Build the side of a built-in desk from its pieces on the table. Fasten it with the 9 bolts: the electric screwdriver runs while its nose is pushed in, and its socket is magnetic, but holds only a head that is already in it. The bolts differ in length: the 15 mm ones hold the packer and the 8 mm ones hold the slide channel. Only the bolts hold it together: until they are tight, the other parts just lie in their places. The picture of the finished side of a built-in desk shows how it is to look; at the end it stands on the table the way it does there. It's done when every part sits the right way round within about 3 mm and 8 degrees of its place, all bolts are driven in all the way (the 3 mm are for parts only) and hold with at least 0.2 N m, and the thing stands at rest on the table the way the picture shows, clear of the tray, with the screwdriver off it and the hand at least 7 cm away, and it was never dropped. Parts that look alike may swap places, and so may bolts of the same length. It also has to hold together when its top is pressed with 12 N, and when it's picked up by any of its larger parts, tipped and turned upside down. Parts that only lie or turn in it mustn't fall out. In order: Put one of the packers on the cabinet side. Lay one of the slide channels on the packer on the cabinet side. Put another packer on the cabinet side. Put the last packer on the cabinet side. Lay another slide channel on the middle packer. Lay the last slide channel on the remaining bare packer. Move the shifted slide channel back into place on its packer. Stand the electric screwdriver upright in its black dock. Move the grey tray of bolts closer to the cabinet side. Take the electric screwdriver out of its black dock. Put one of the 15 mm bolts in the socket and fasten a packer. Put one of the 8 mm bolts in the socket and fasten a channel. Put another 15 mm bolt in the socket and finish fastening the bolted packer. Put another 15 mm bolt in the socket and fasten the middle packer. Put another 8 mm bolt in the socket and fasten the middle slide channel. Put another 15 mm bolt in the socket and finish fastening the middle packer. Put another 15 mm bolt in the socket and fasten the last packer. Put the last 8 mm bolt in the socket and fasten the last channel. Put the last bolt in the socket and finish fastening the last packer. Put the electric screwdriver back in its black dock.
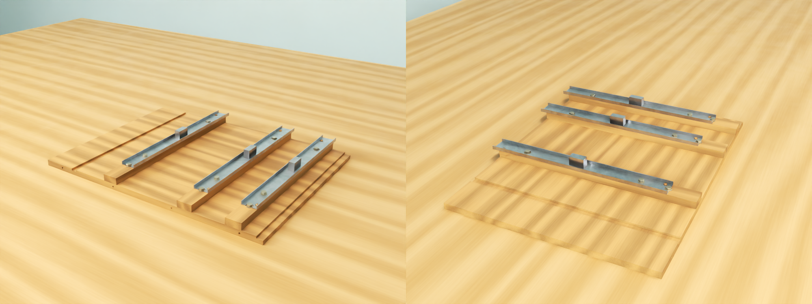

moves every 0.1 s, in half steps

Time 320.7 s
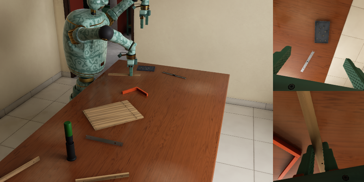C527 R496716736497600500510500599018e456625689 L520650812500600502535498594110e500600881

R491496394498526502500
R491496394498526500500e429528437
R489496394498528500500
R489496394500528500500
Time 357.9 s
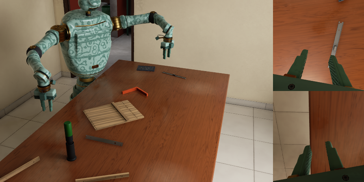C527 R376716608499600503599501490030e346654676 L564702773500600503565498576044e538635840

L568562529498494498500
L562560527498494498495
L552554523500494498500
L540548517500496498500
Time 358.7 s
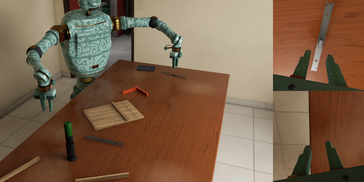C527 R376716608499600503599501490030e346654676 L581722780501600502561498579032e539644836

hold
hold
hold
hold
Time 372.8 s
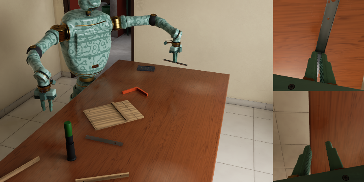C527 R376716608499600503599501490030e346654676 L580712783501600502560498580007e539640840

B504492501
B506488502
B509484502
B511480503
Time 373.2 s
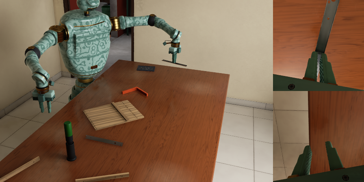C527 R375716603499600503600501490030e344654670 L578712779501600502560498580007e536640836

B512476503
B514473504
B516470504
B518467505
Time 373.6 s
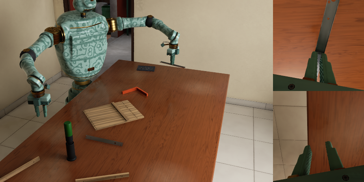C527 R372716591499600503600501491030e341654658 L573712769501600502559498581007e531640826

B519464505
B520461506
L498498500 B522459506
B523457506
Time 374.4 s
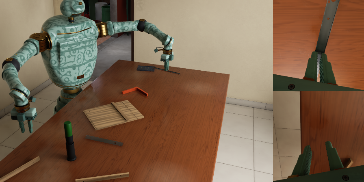C527 R364716552499600503600501495030e330654618 L558712737501600502556498583007e514640793

B526451507
B526451507
B527450507
B527451507
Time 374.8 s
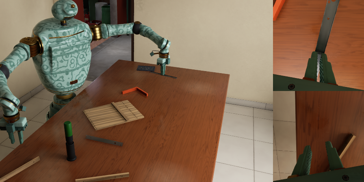C527 R359716529499600503600501497030e324654595 L549712719501600502554498584007e504640773

B526452507
B525453507
B524454507
B524455506
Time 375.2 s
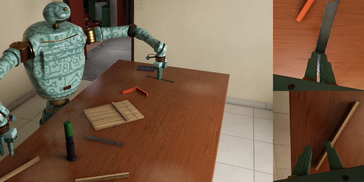C527 R356716507499600503600501499030e319654572 L542712701501600502552498585007e495640754

B523457506
B521460506
B520462505
B519465505
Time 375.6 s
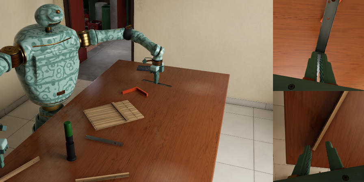C527 R353716488499600503600501501030e315654553 L536712685501600502551498586007e488640737

B517468505
B515471504
B514474503
B512478503
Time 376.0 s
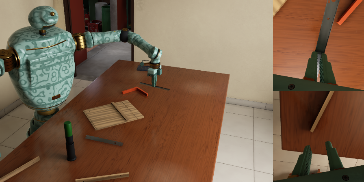C527 R351716476499600503600501502030e313654538 L532712674501600502550498587007e483640725

B510481503
B508485502
B506489501
B503493501
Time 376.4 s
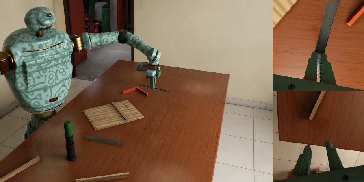C527 R350716467499600503600501503030e311654531 L529712667501600502549498587007e481640719

hold
hold
hold
hold
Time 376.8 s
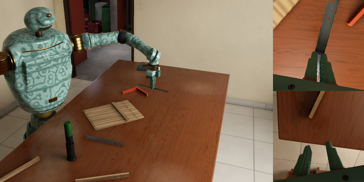C527 R350716466499600503600501503030e311654530 L529712667501600502549498587007e480640718

hold
hold
hold
hold
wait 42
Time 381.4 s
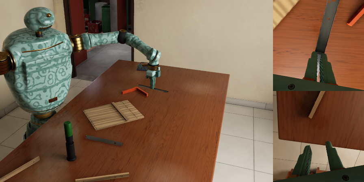C527 R350716466499600503600501503030e311654530 L529712667501600502549498587007e480640718

L488500496500504500500
L470500492500512500500
L446502483500520500500
L426502475500528500500
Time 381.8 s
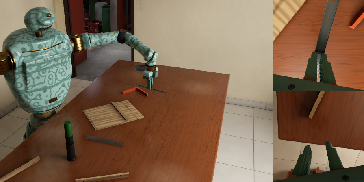C527 R350716466499600503600501503030e311654530 L523713665501600502556497583007e480640721

L412502471500532500500
L404502469498536502500
L402502467498538502500
L402502467500536502500
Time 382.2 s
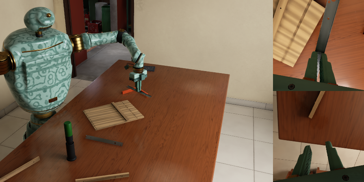C527 R350716466499600503600501503030e311654530 L506713659502600501573498568007e478641725

L410504471500534502500
L420504473500530502500
L438502479500524500500e506492486
L452500483500518500500
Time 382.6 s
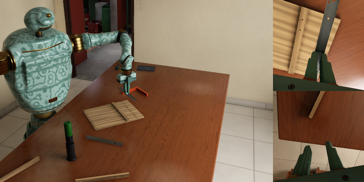C527 R350716466499600503600501503030e311654530 L487714652502600501588497548007e479640723

L472500492500512502500
L488500498
hold
hold
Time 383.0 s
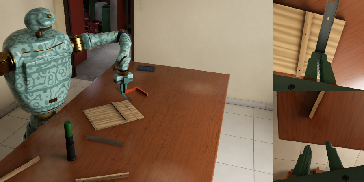C527 R350716466499600503600501503030e311654530 L483715651502600501590498543007e479640722

L500498500
hold
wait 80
L498502494
L492514474
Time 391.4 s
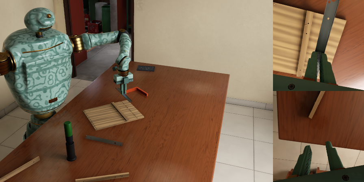C527 R350716467499600503600501503030e311654530 L483715650502600501590498543007e480640721

L491526456
L491536454
L491540460
L490538468500498498500
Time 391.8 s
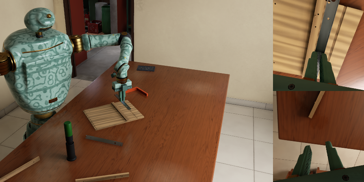C527 R350716466499600503600501503030e311654530 L481722641501600502590498543007e483641710

L492532472
L494528476
L496524480
L496522486
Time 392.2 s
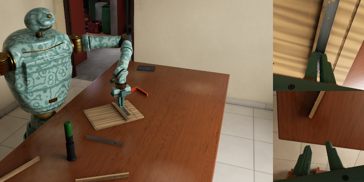C527 R350716466499600503600501503030e311654530 L480729636502600502590497544007e484644703

L496520490
L498518494
L498516496
L498512498
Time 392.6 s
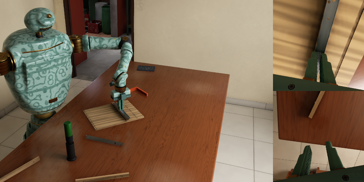C527 R350716466499600503600501503030e311654530 L479734634502600502590497544007e485646700

L500508498
L500506498
hold
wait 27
L500500500
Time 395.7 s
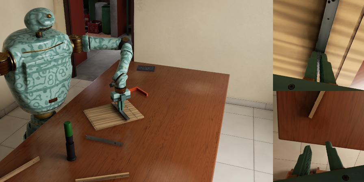C527 R350716466499600503600501503030e311654530 L479735634502600502590497544007e485647699

L500502500
L500502500
L500504502
L500504502
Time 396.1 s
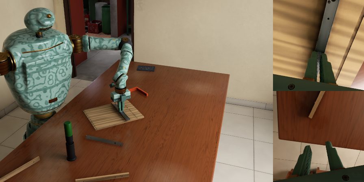C527 R350716466499600503600501503030e311654530 L480736634502600502590497544007e485647699

L500504502500502500500
L498504502
L498504502500500500500
hold
L498504500
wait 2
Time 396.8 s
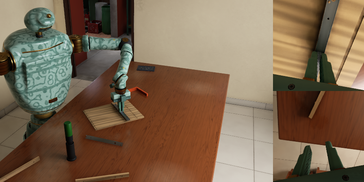C527 R350716466499600503600501503030e311654530 L480736634502600502590497543007e485648699

L500504500
L500502500
hold
L500504502
hold
L500502502
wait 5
Le492546518
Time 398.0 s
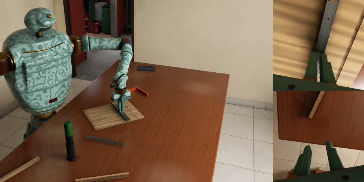C527 R350716466499600503600501503030e311654530 L480736634502600501590497543007e485648699

hold
hold
hold
hold
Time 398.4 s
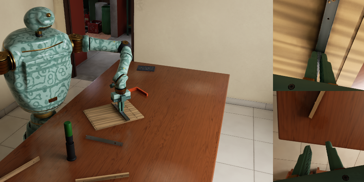C527 R350716466499600503600501503030e311654530 L480736634502600502590497543007e484653701

hold
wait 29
L500502500500500500514
L498500502500500500512
L498498502
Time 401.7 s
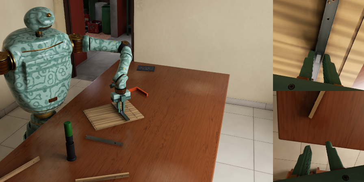C527 R350716466499600503600501503030e311654530 L479736634502600502590497543019e484653701

L500494500
L500488500
L500474500
L500458500
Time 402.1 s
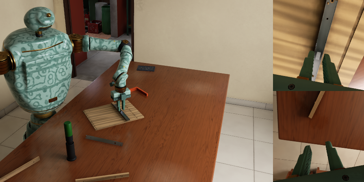C527 R350716466499600503600501503030e311654530 L480732634502600501590497543019e484652702

L500440500
L500434502
L500440502
L500456500
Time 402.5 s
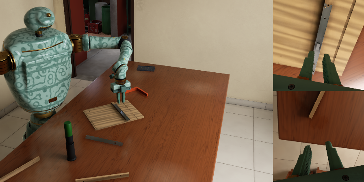C527 R350716466499600503600501503030e311654530 L480719634502600501590497543019e484646704

L500476500
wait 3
L498500500
hold
hold
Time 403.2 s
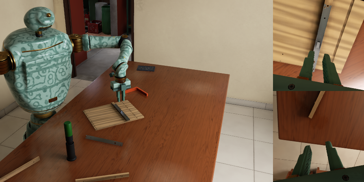C527 R350716466499600503600501503030e311654530 L480718634502600502590497543019e484645704

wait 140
R500498504500502500500
R506498514500508500500
R512496528500516500500
R519494548500526500500
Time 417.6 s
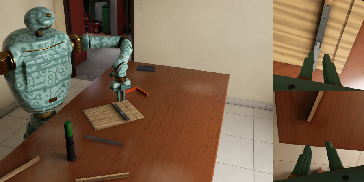C527 R351716469499600503600501497030e309653530 L480718634502600502590497543019e484645704

R525492564500536500503
R531492576502542500500
R537490585502546498496
R539492587502548498500
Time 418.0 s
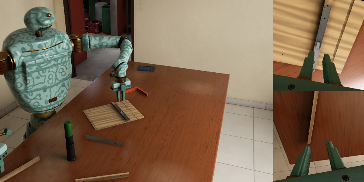C527 R357714485500600502595501468033e301651532 L480718634502600502590497543019e484645704

R535494582502546500495
R531500572504540500500
R525506560504534500500
R517516540502522500500
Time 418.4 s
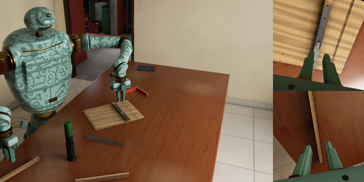C527 R363714498501600503582501443028e299651533 L480718634502600502590497543019e484645704

R510524520500512500500
R504518508
hold
hold
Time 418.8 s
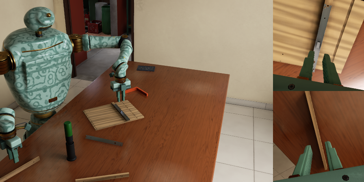C527 R365718503501600503577501437028e299652533 L480718634502600502590497543019e484645704

hold
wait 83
R500504502
R500516502
R498530500
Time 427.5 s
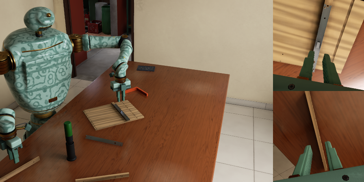C527 R365719503501600503577501437028e299652533 L480718634502600502590497543019e484645704

R498540498
R500544500502500498500
R500540500e506508498
R498532500
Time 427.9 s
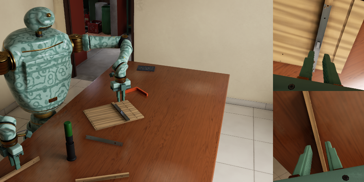C527 R365728502502600505577502437028e301655532 L480718634502600502590497543019e484645704

R500526500
R500524502
R500518502
R500514502
